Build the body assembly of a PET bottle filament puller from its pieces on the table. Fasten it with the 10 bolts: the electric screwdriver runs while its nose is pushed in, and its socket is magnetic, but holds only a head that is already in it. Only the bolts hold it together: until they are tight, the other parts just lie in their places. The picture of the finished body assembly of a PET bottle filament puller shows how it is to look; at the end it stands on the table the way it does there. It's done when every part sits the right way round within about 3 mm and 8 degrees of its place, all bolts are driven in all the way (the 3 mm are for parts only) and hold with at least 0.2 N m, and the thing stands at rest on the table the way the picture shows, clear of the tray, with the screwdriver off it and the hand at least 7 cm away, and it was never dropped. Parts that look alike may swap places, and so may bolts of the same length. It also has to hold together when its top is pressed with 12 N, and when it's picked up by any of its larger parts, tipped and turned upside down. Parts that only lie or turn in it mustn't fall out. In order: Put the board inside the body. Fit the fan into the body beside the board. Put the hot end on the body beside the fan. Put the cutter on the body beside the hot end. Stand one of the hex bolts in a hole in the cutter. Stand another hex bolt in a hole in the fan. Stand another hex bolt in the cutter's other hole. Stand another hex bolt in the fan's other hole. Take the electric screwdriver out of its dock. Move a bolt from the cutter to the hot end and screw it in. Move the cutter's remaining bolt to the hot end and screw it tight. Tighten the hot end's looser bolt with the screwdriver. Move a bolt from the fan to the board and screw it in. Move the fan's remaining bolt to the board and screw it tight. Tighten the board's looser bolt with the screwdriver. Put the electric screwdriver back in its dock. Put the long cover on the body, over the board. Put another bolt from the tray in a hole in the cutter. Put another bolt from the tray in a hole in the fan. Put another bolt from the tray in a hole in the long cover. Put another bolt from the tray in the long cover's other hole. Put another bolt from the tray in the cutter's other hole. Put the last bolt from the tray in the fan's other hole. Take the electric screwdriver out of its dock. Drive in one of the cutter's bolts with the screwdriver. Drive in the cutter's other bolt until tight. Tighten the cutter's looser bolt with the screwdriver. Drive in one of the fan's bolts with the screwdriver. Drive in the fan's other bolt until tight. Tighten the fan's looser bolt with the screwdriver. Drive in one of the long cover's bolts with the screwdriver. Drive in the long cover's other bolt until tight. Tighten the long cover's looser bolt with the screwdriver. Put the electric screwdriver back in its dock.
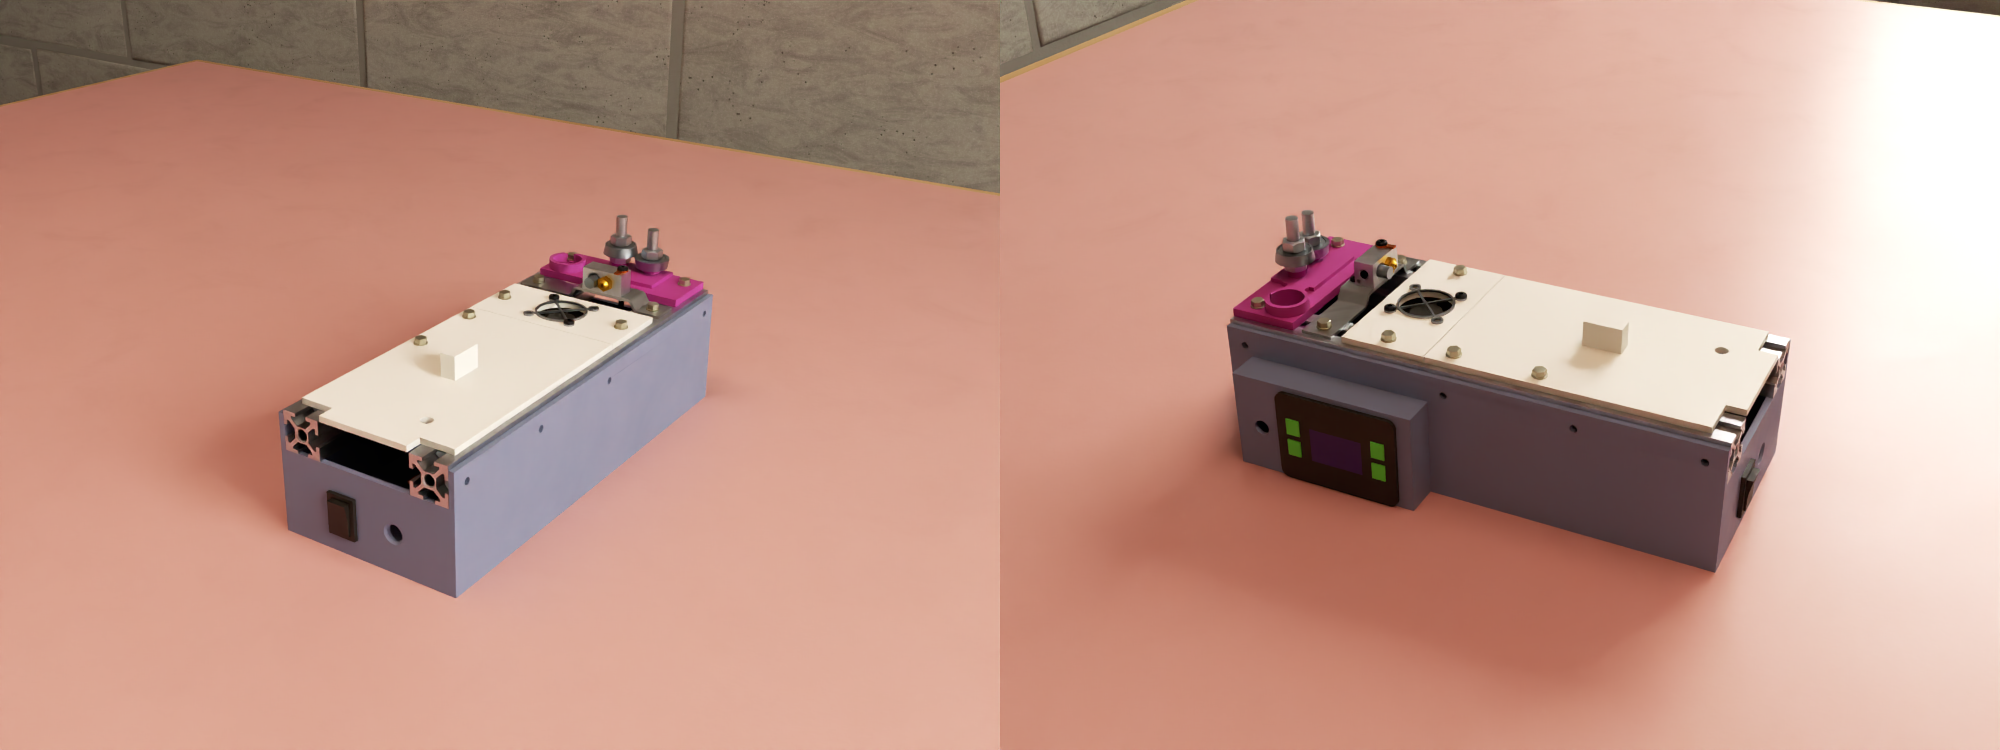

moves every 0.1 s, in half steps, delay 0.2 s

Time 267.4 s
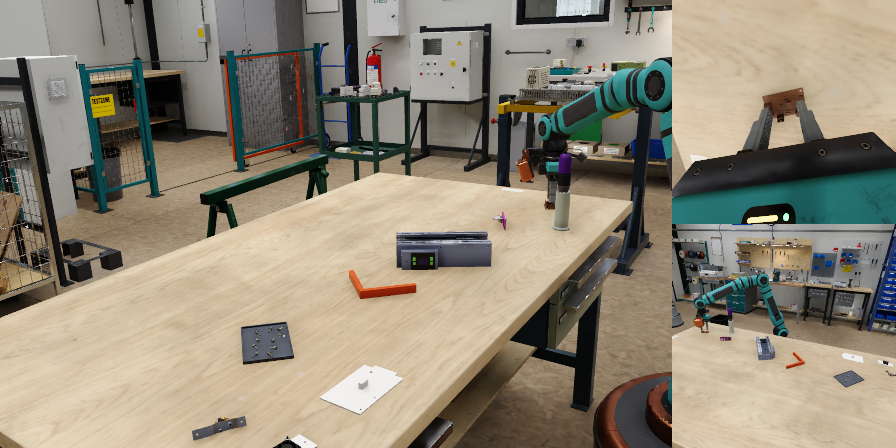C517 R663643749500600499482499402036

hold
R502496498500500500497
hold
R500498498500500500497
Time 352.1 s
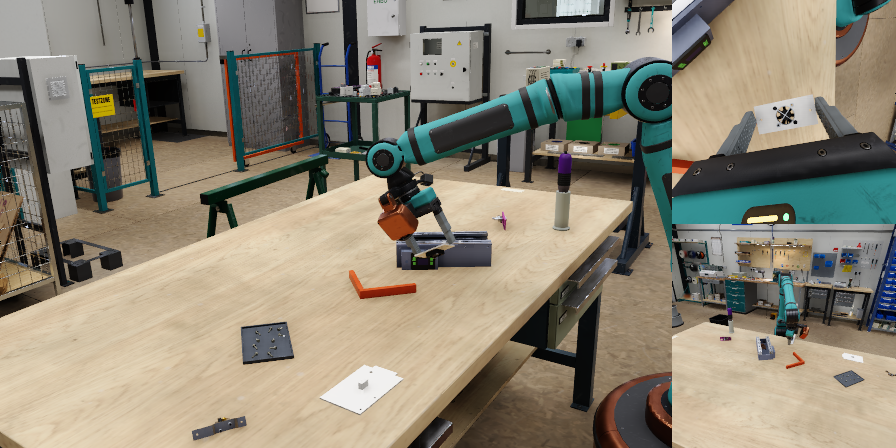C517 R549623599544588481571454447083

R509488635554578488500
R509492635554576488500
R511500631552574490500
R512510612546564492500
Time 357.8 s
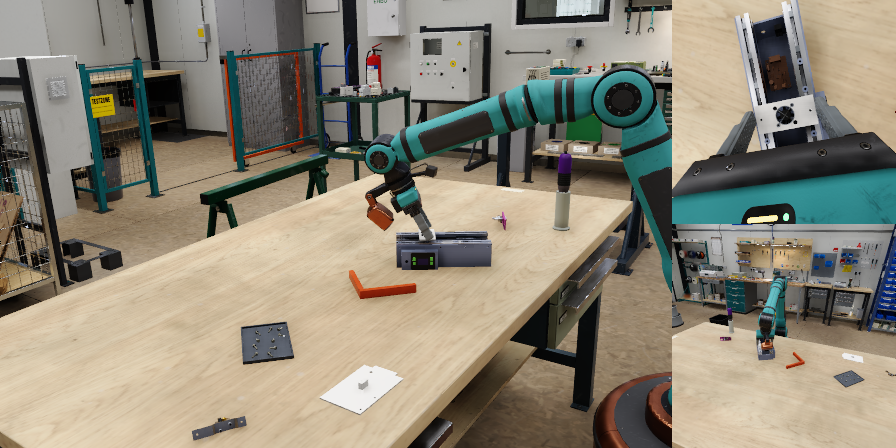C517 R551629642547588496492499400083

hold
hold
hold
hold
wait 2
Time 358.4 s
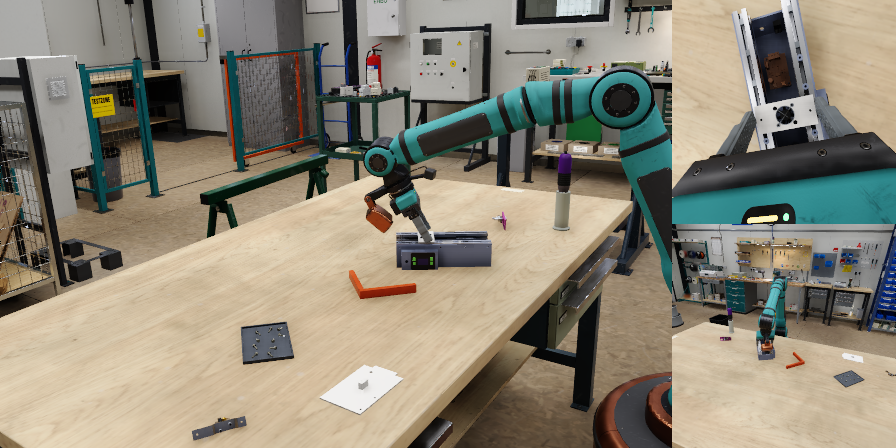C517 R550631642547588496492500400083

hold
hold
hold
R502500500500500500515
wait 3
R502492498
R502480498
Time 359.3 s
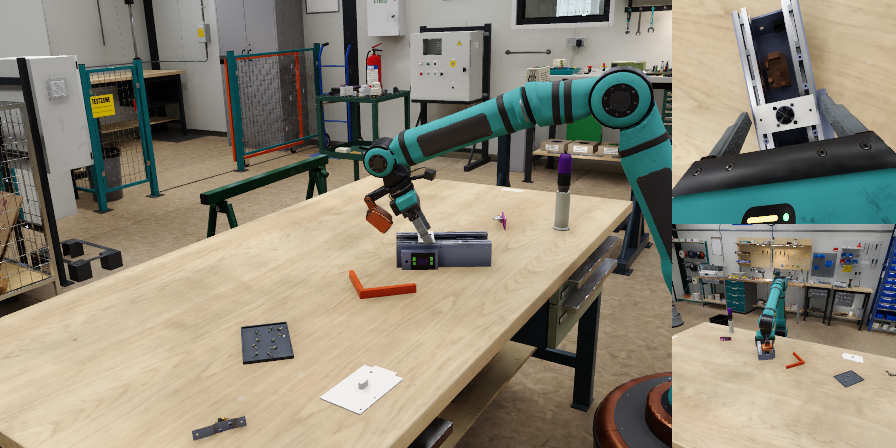C517 R550631642547588496492500400098

R502466498
R502460498
R502464500
R500476500
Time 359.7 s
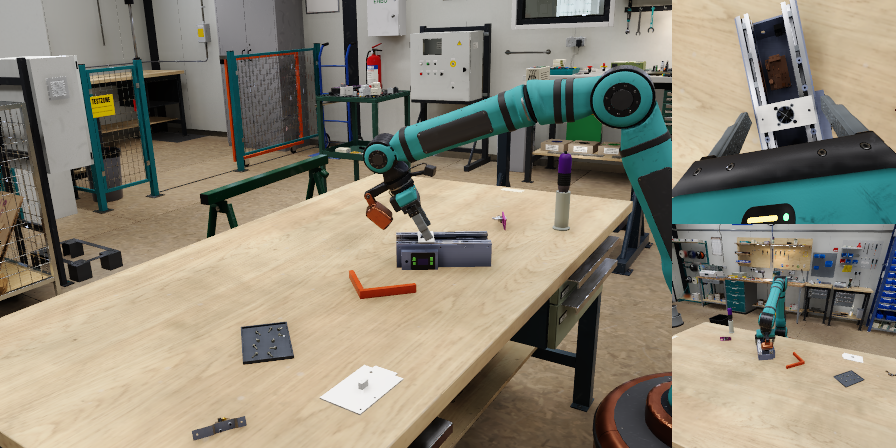C517 R550628642547588496492500400098

hold
hold
hold
hold
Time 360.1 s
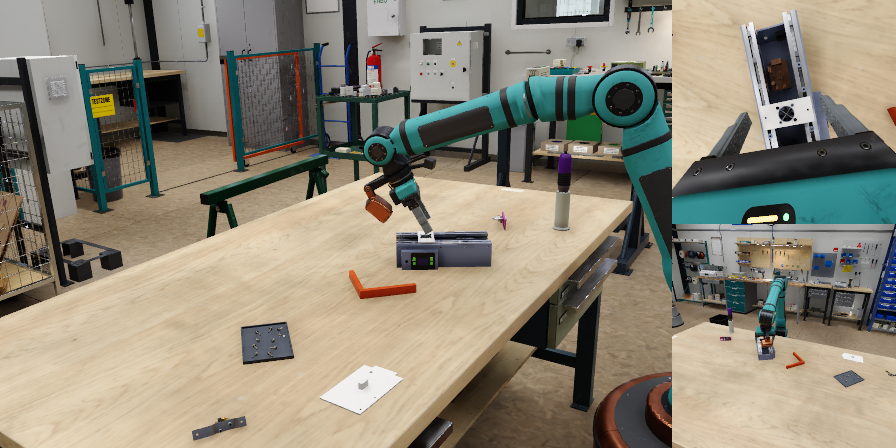C517 R550624642547588496492500400098

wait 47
R502488500
R502472500
R502462500
R502460500
R502470500
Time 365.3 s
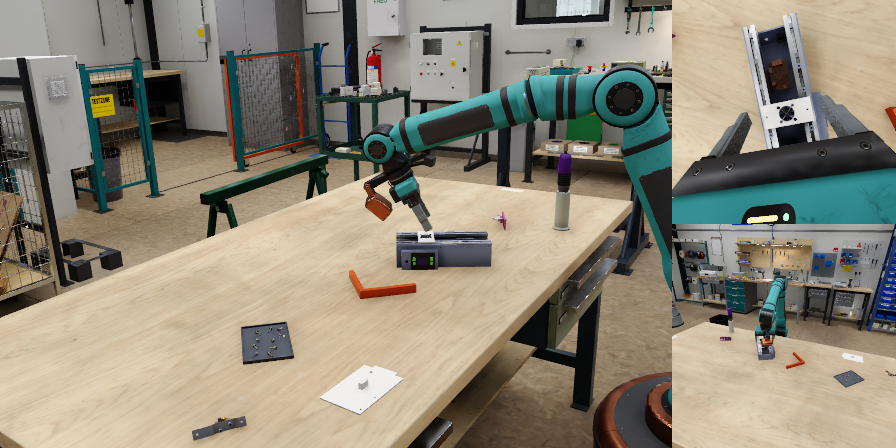C517 R550622642547588496492500400098

hold
hold
hold
hold
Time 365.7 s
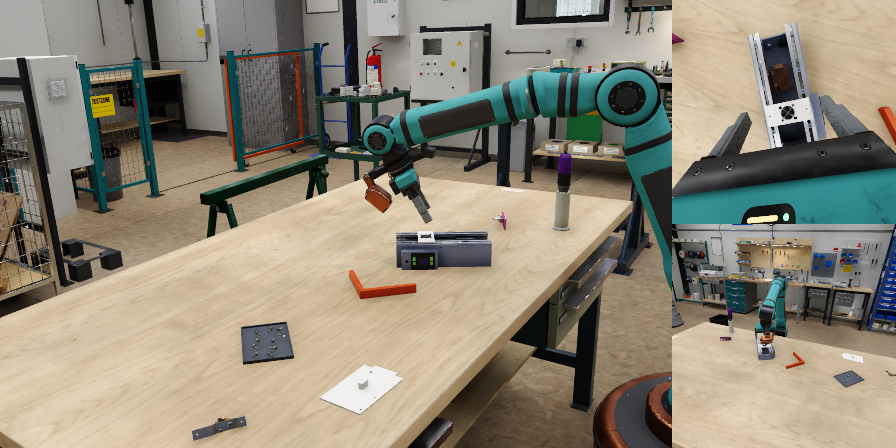C517 R550617642547588496492500400098

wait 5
B501505500
B503516500
B505532500
B508545500
B510554501
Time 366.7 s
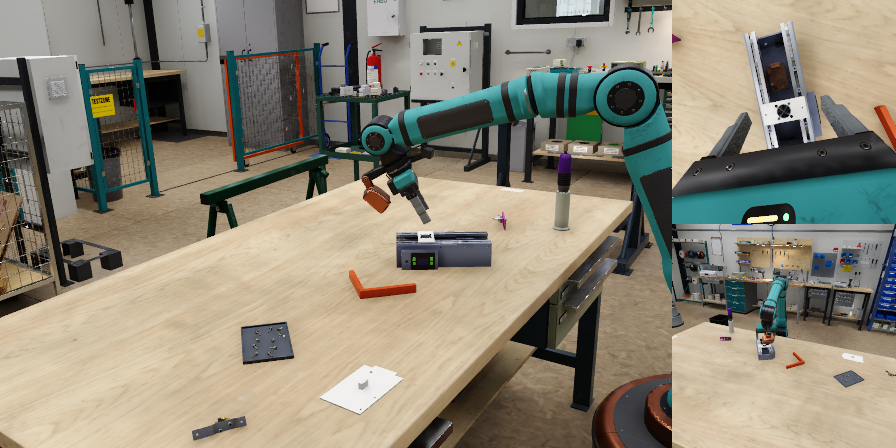C517 R548617639547588496492499400098

B510557501
B509555501
B508548500
B506535500
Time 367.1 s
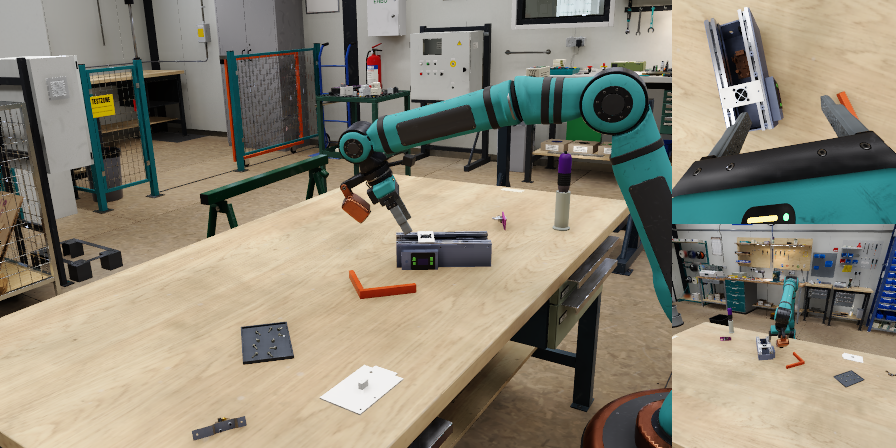C517 R534618620547588496492500400098

B503519500
hold
hold
hold
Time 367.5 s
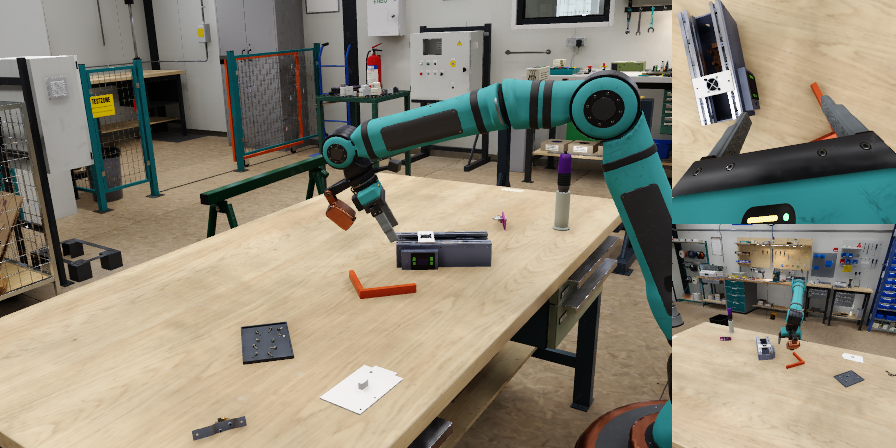C517 R526617610547588496492500400098

hold
hold
hold
hold
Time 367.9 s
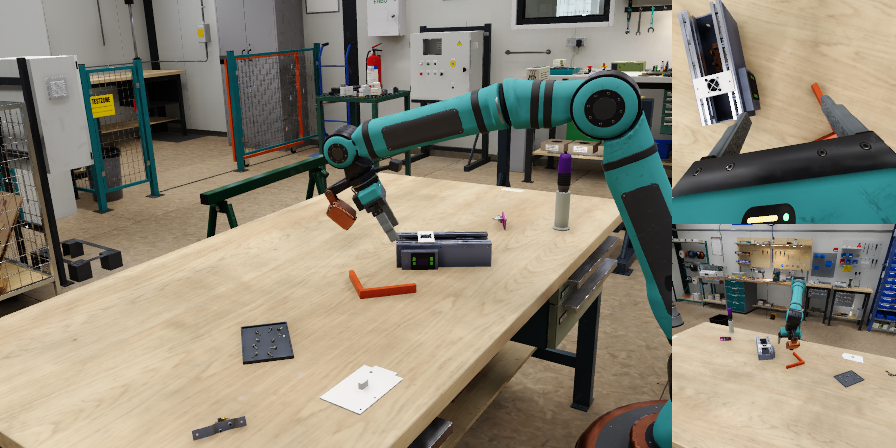C517 R527617610547588496492500400098

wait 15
R500498498500500500503
R490500479498496502500
R474502456494492502494
R456506423488482507500
R438510404481472509494
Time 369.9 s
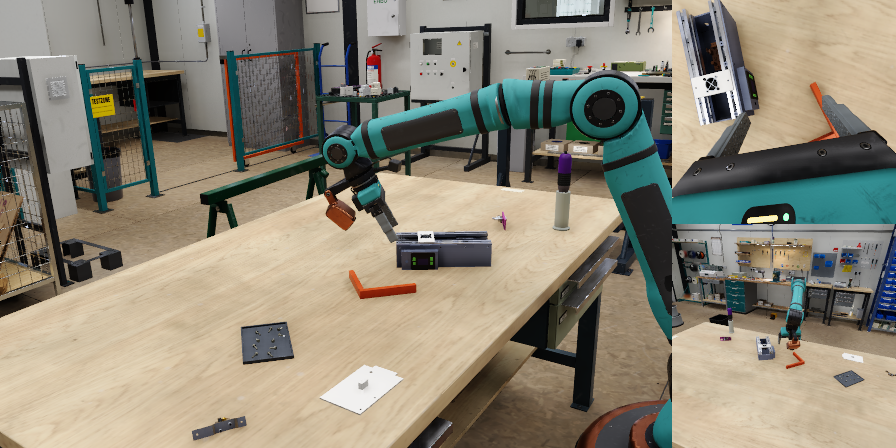C517 R526618609546588496493499400100

R430514388474462513500
R429514383472458514494
R431512381471454516500
R432510381469454516495
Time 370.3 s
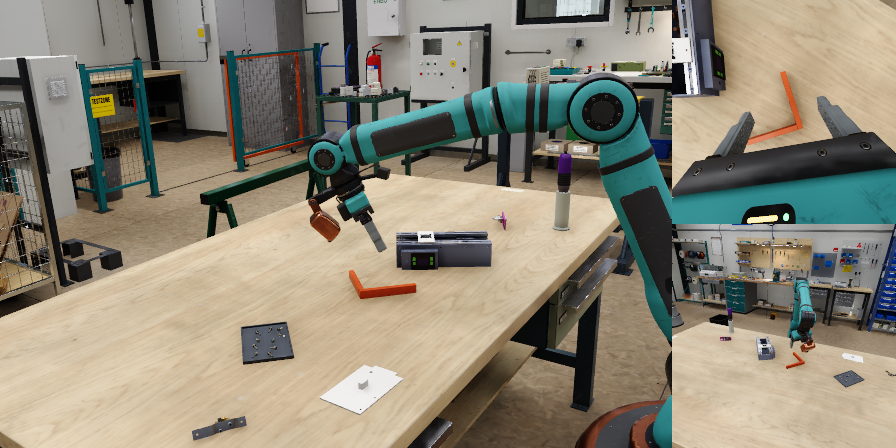C517 R515620592542590494511488401083

R432510381470454516500
R432510379470454516495
R432512379469452518500
R428512378469452518495
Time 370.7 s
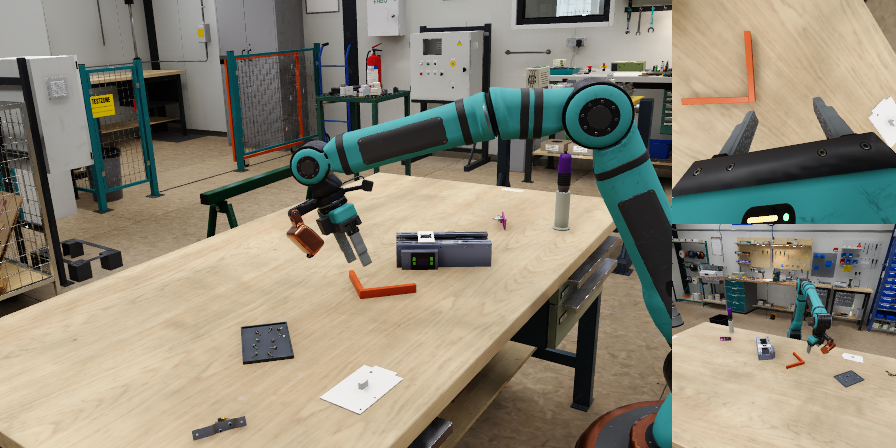C517 R503622572537592489539474412073

R429514378469452516500
R429514379470452518495
R429512380471452518500
R430510381471452519495
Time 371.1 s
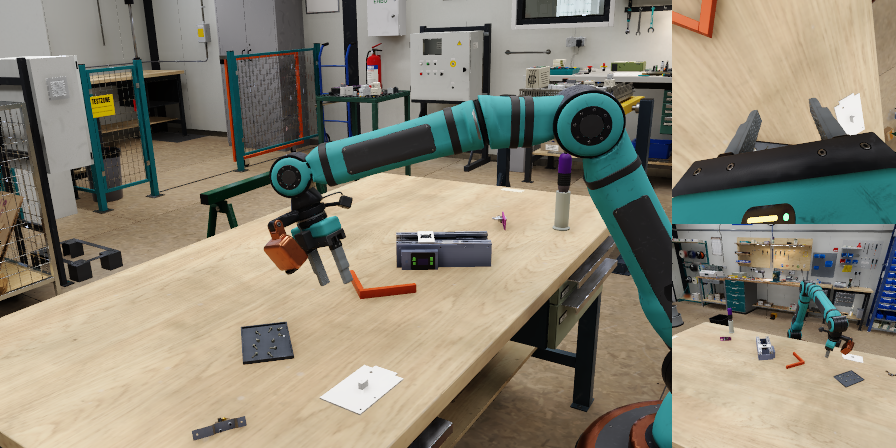C517 R491624550531594483565466432063

R428510381472454520500
R429514381472454519495
R429514381472452520500
R429516381472452521496
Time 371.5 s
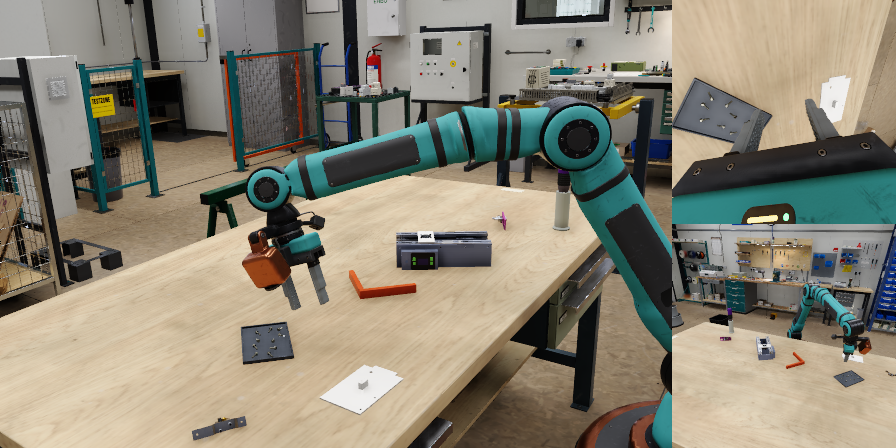C517 R478626530527593476585466459053

R428514383471452522500
R430514383472454521495
R429510383473454520500
R429508380473454522495
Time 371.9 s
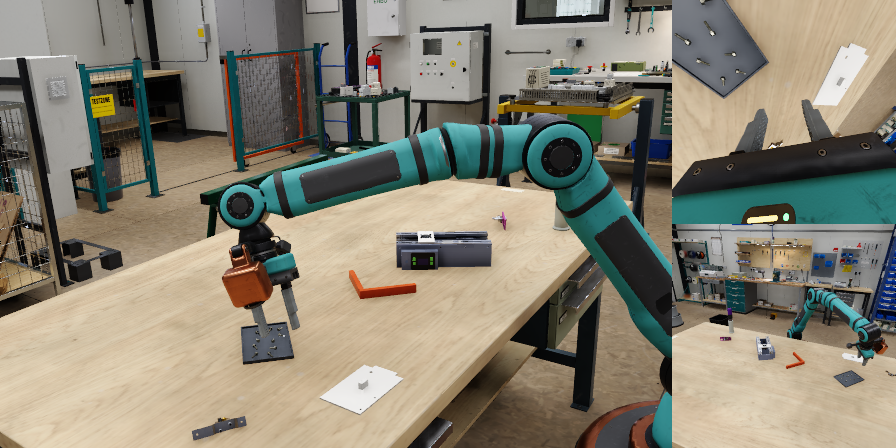C517 R466629509523592469596473491044

R430508383474454522500
R432514387474456522497
R438524398476460520500
R448534409479464519500
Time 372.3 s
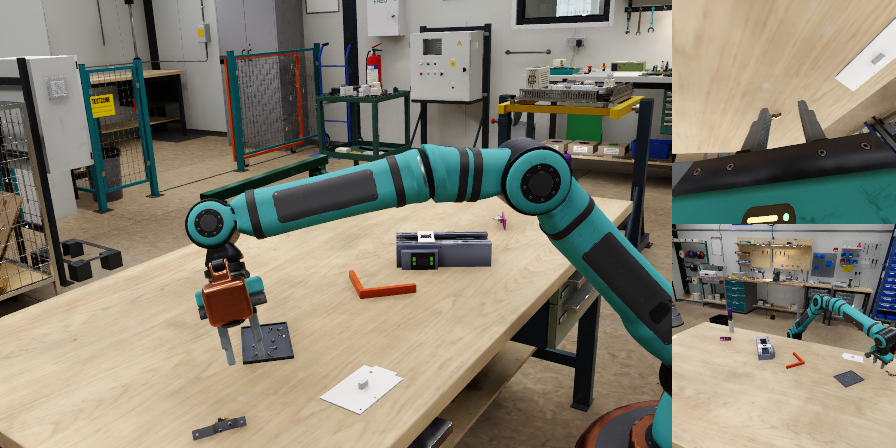C517 R454631489521590461597486521036

R467542437485476514500
R486546465491486507500
R498534490
hold
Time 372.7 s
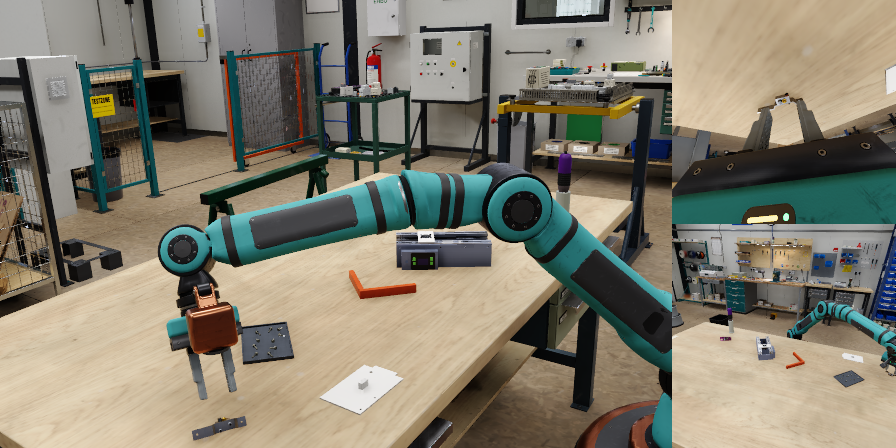C517 R445638474521587456592499540036

hold
hold
hold
hold
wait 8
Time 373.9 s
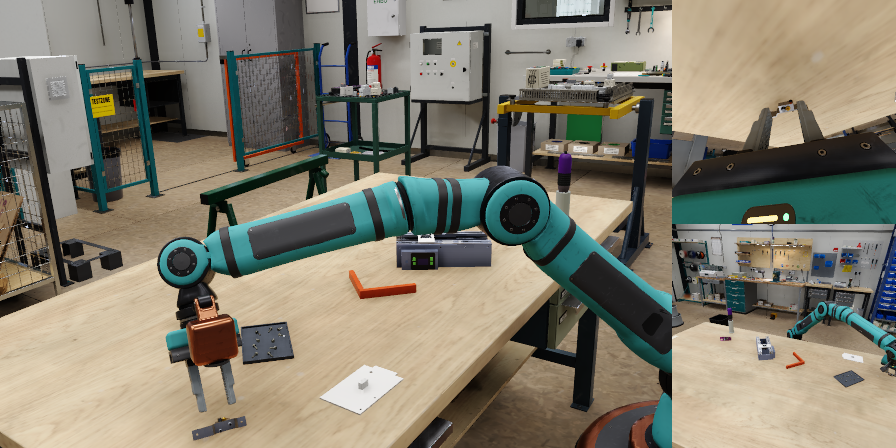C517 R445642474521587455591500541036

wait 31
R503502499
R510512493501500503500
R513522486
R514524484
R510520487502500501500
hold
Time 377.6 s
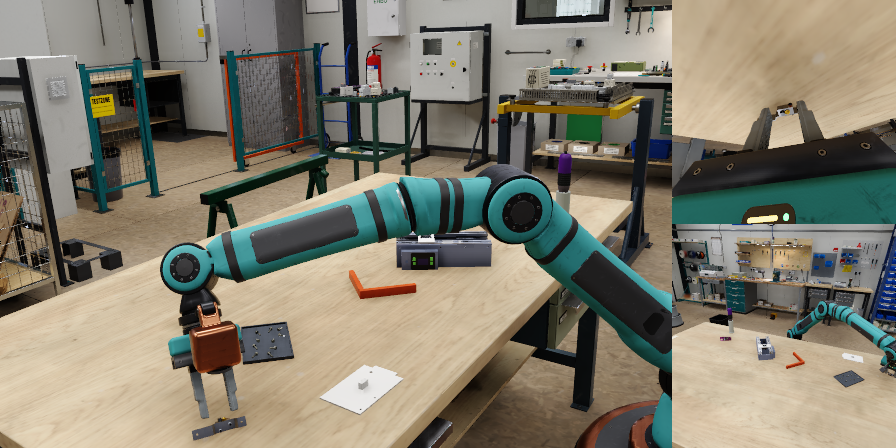C517 R446644472520587455591500541036

hold
hold
R503498499500500500494
hold
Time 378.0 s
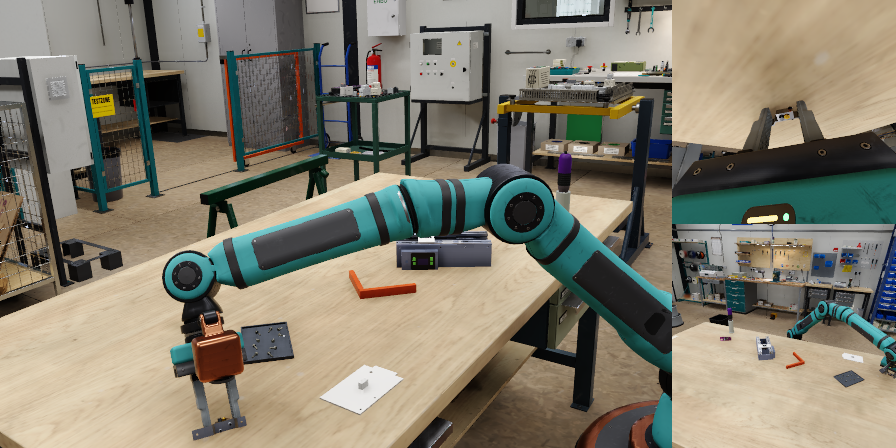C517 R447647471520588456591500541036

R503498499500500500494
hold
R502498501500500500494
hold
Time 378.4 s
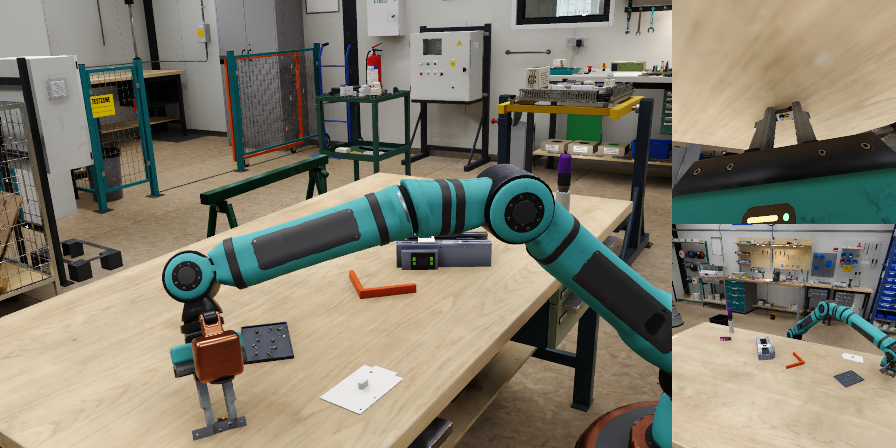C517 R447647471520588456591500541025

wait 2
R504498500500500500494
R504488502
R504476502
R502466501
R502464501
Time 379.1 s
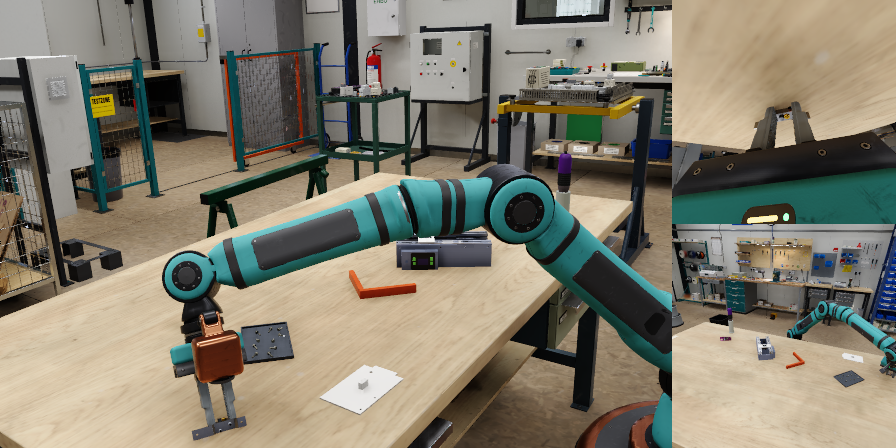C517 R447647471520588456591500541022

R502474501
hold
hold
hold
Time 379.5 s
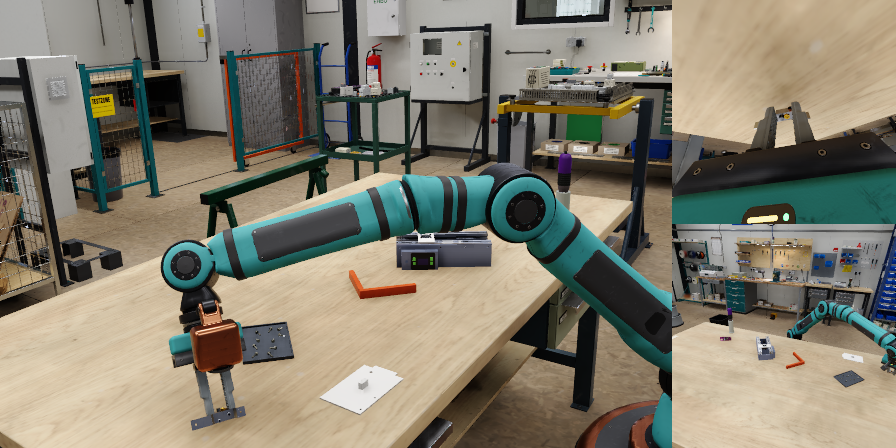C517 R447642471520588456591500541022

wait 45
R504488500
R504474500
R521470498507498499500
R544476495516496498500
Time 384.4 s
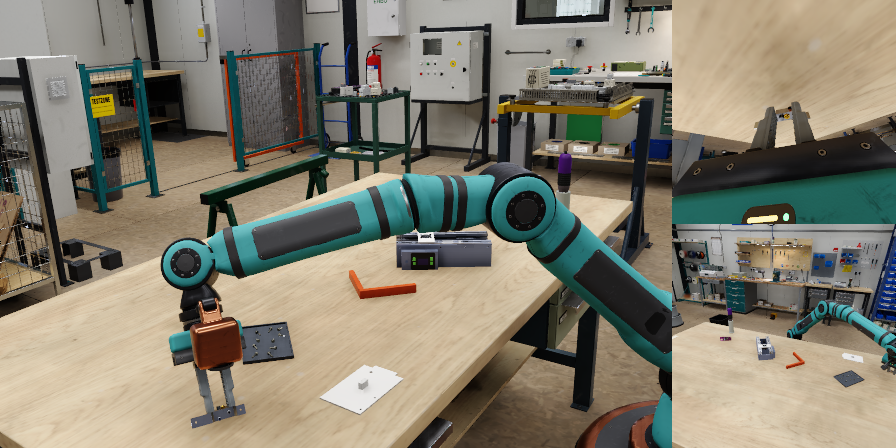C517 R447641471520588456591500541022

R575488494528494495500
R600492493539490496500
R618490498546488495500
R628488501551488496500
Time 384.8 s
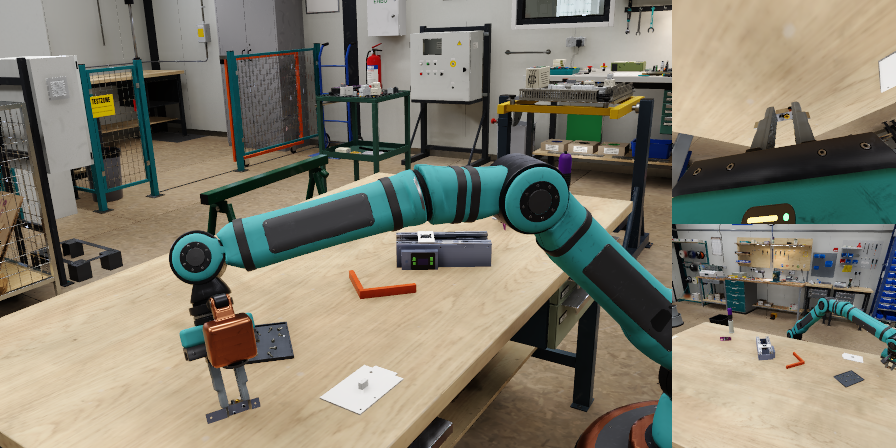C517 R455638470523591466590494543022

R631486510553488497500
R632482513552488499500
R632474518552488504500
R629468520551490506500
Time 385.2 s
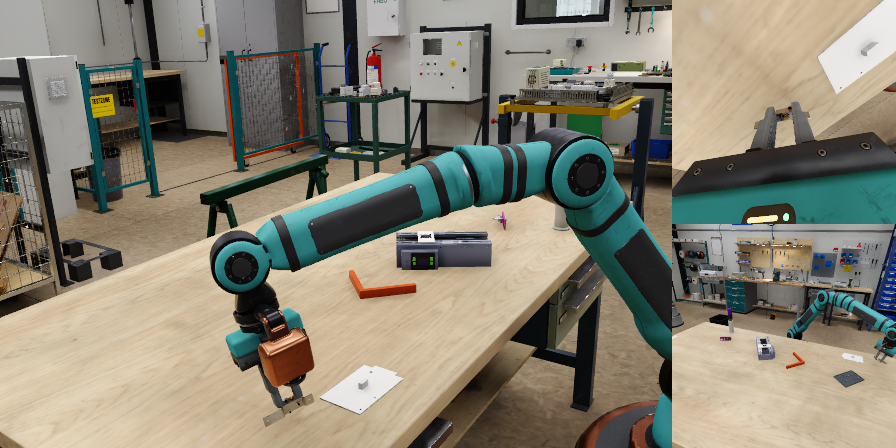C517 R476637470526597496587479545022

R628462523551494511500
R627460525549496514500
R626460525546498520500
R624460523544502525500
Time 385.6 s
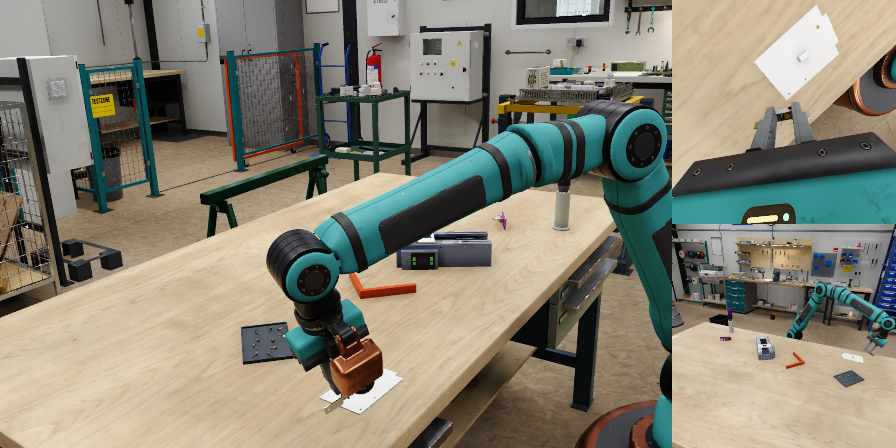C517 R499633474521594526586469542022

R624462522538506532500
R623462521534508538500
R621468531532508544500
R615476548533508547500
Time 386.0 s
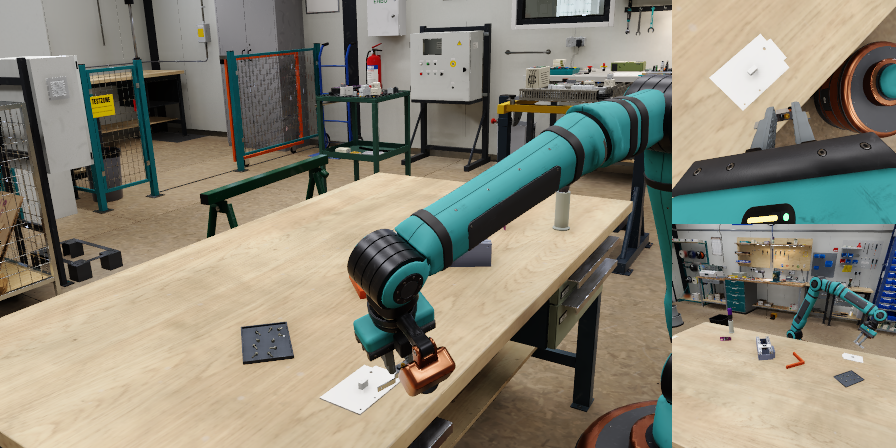C517 R520627478507587549591474533022

R601492571536506547500
R586504591537502544500
R570518603541496540500
R557526607545490534500
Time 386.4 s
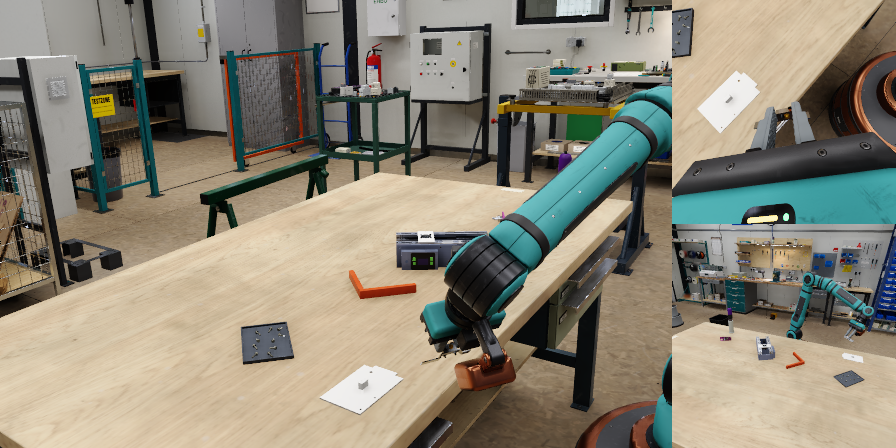C517 R539624487488574566597494525022

R546534611549484527500
R540536613550480522500
R538536614551476518500
R541538609552472516500
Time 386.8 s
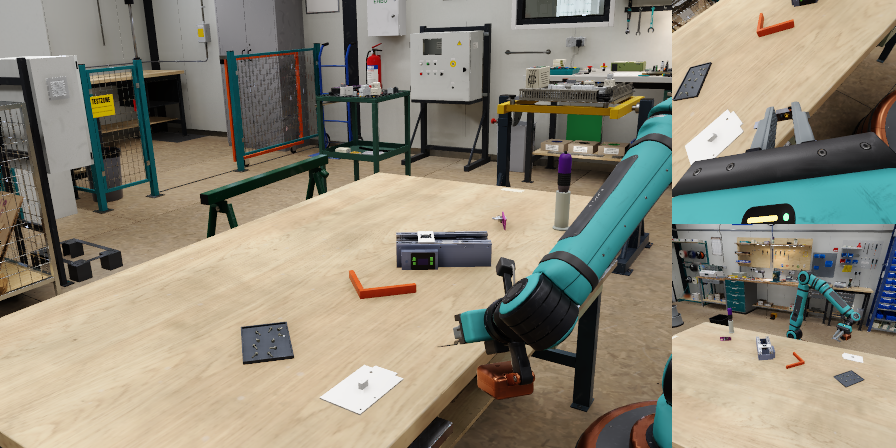C517 R549629506471549582595505531022

R538538594547470512500
R535538575540470509500
R527536549526476506500
R517536526514486503500
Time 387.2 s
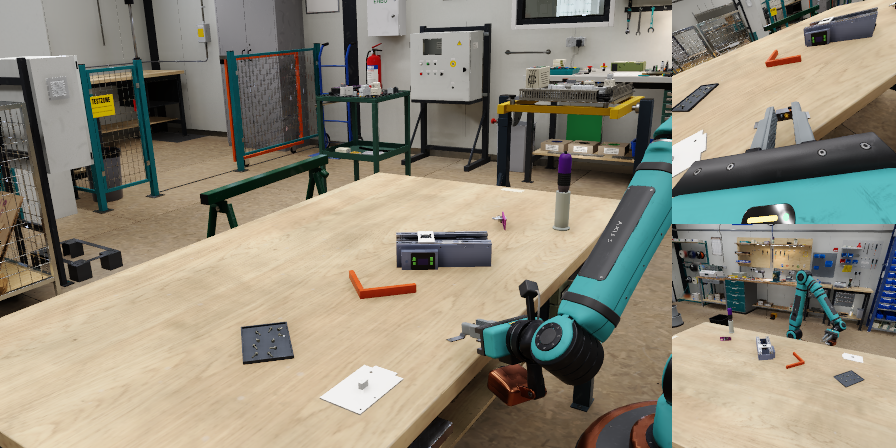C517 R555636524453521586588502547022

R508528510
hold
hold
hold
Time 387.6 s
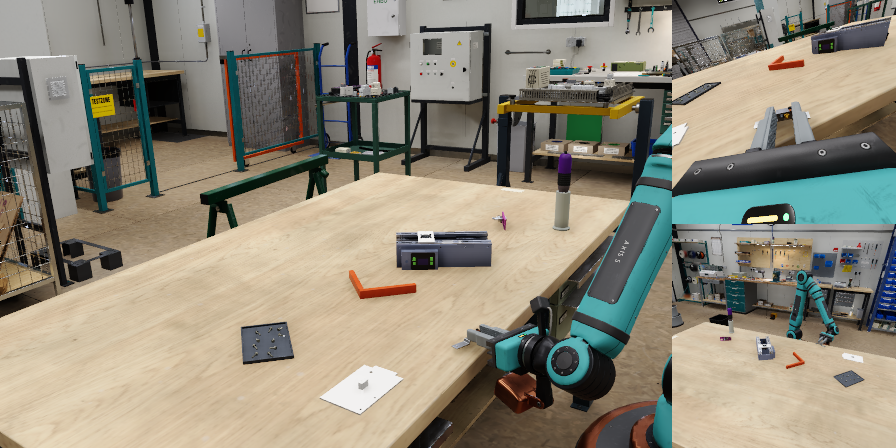C517 R558642529446512583584500555022

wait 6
R502500501
R502502501
R500504500
R500504500
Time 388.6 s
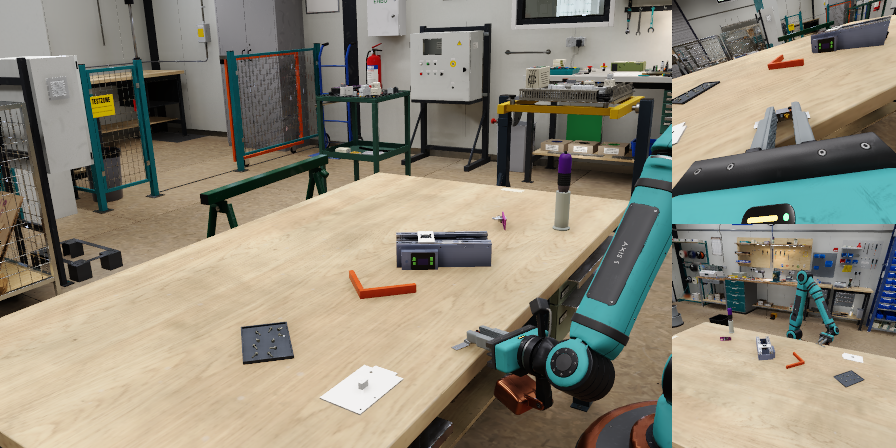C517 R558642529446512583584500554022

R500504500
R502498501
hold
hold
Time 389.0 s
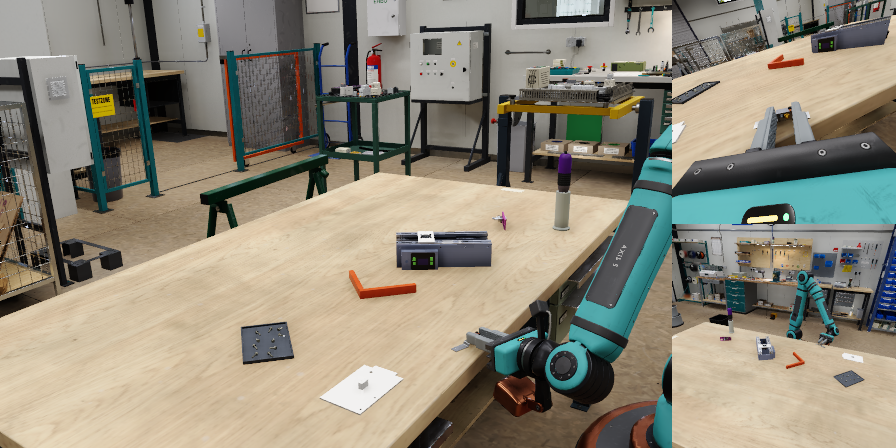C517 R558643529446511583584500554022

hold
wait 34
R502498501500500500514
R502498501500500500513
hold
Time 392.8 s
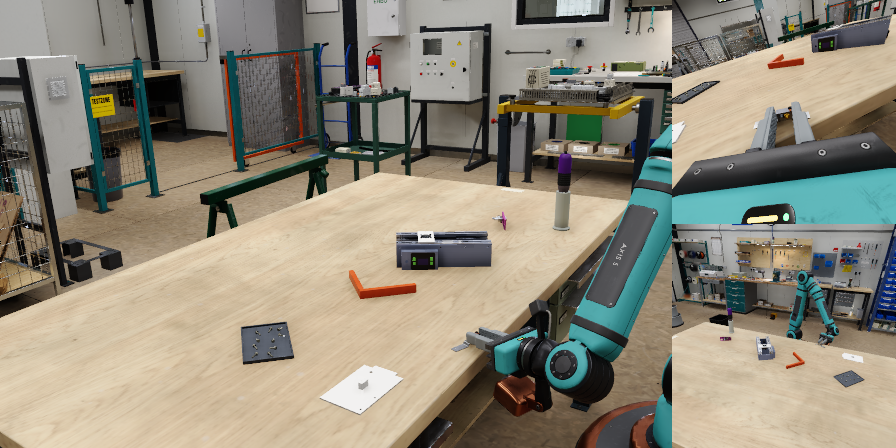C517 R557643529446512583584500554022

hold
hold
R503486499
R504470501499502502500
R510462499491506506500
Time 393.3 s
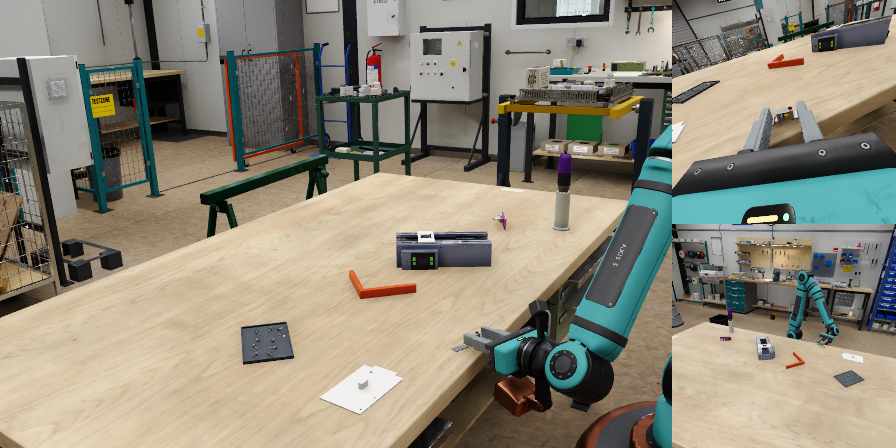C517 R557643529446512583584500554035

R518466498480512513500
R530474493464520522500
R544476489452528529500
R553478484444534535500
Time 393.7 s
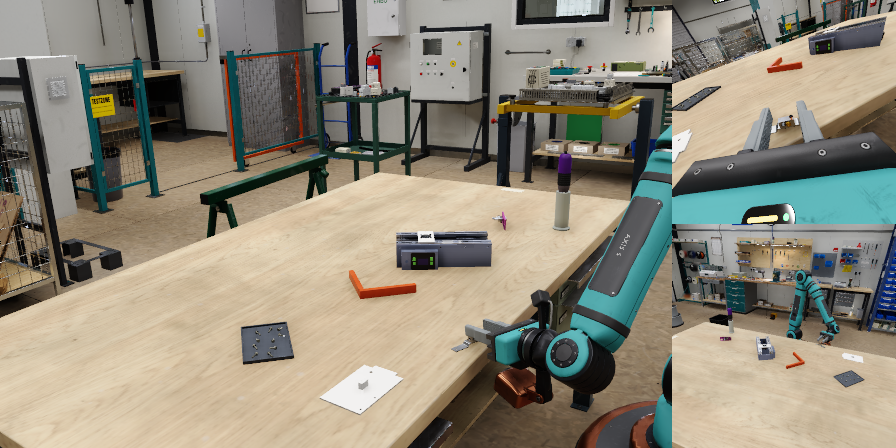C517 R559638529448514584585505552035

R557478479439536537500
R556482474440538536500
R556482470440540535500
R555484468441542531500
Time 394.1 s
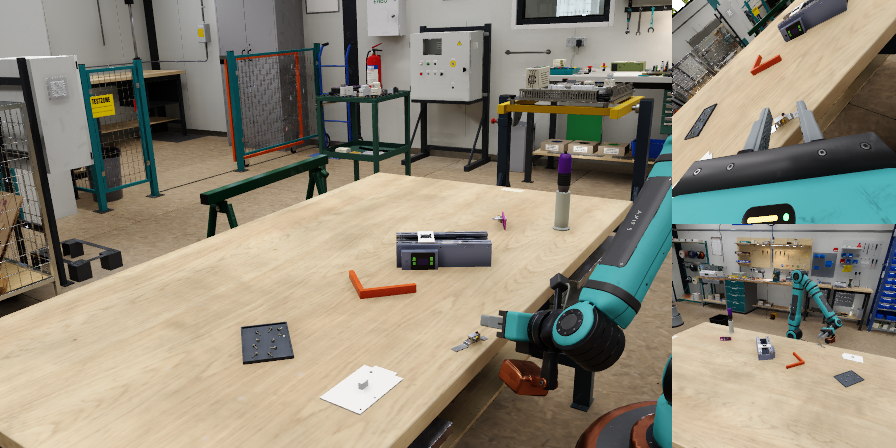C517 R567635526459532586589534529035

R551488466442544531500
R545492469443548529500
R537496472445552528500
R529500476447554526500
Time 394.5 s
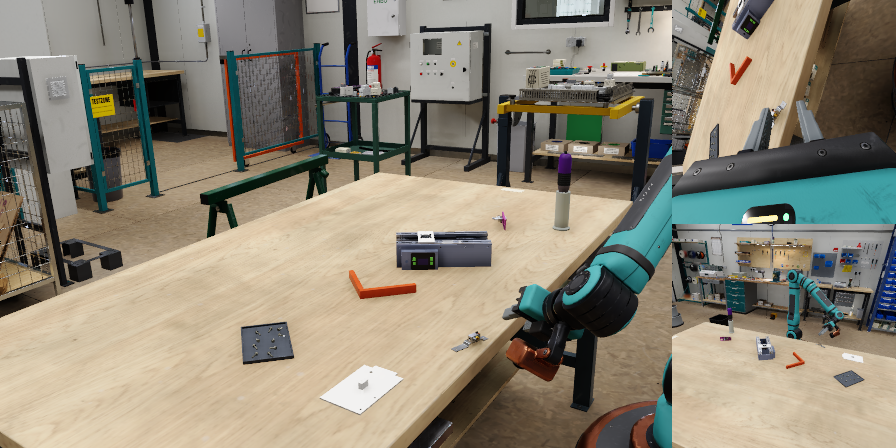C517 R576632520471554579583556491035

R522502480450556525500
R511506484453560523500
R501508489456564523500
R491510495458566522500
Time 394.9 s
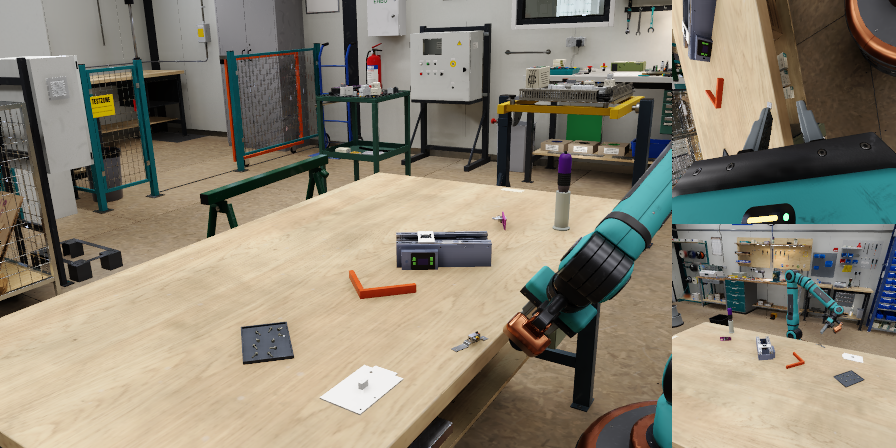C517 R581632515484574565563558449035

R484512501459568521500
R475514510462570522500
R467516516466574520500
R459514522467576520500
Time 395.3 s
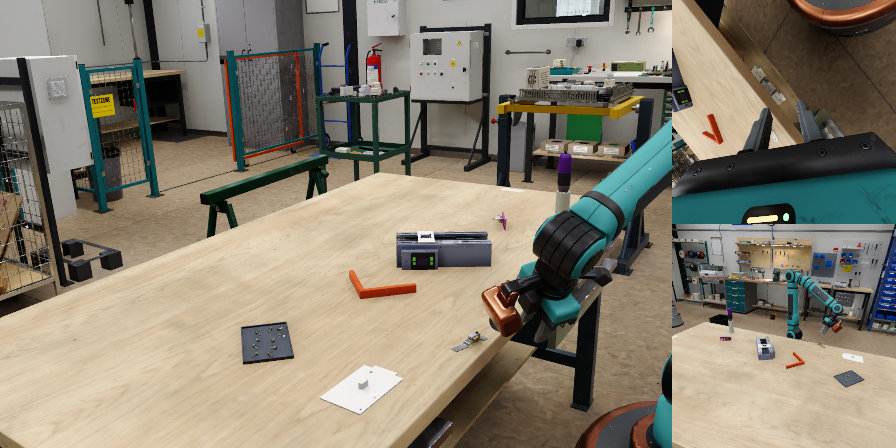C517 R580634514496588548529547417035

R456512527469576518500
R454508529471576518500
R451504532471576518500
R448502535472578517500
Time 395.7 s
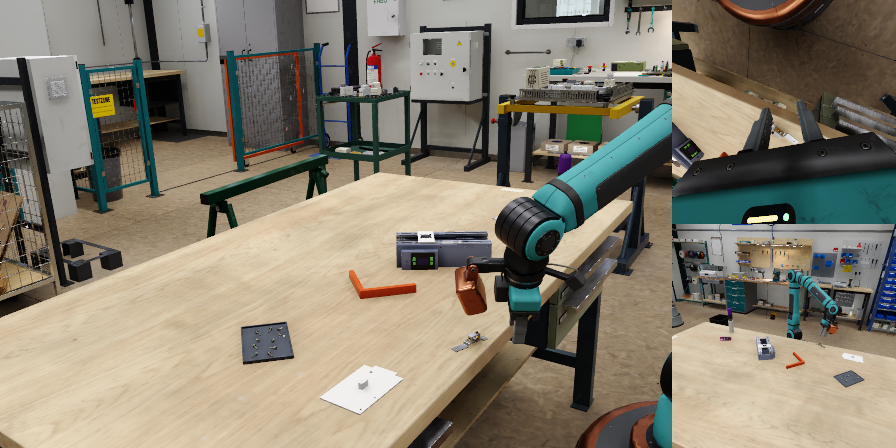C517 R573637517504596529483529406035

R447500537472578517500
R448500538476572515500
R454500536479562512500
R466506528486546508500
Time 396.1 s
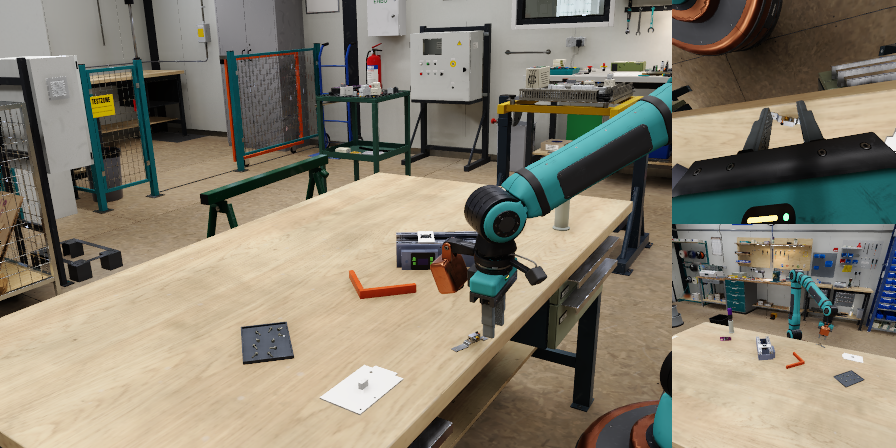C517 R563637523504599510439510422035

R480514517492528506500
R491516509
hold
hold
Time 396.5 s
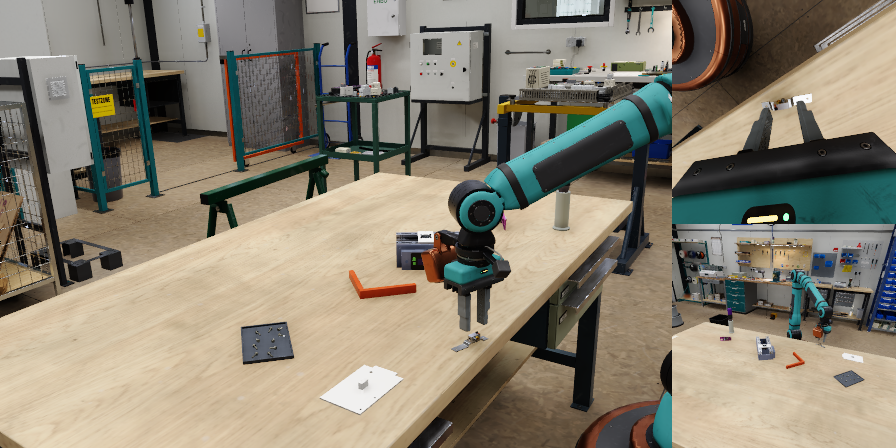C517 R556639528500600498417499444035

R503498499500500500500
hold
hold
hold
R502498501
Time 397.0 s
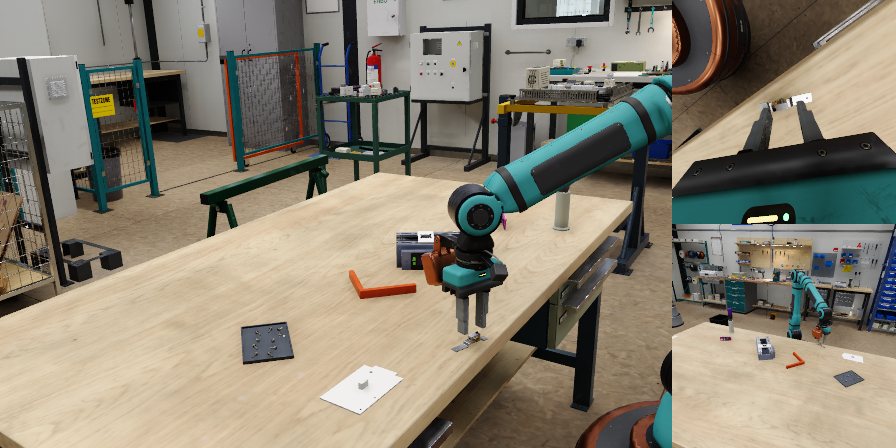C517 R555640528499600498416498445035

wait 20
R504500500
R508510503503500499500
R513522506
R511530505
R506526502501500498500
R503516499
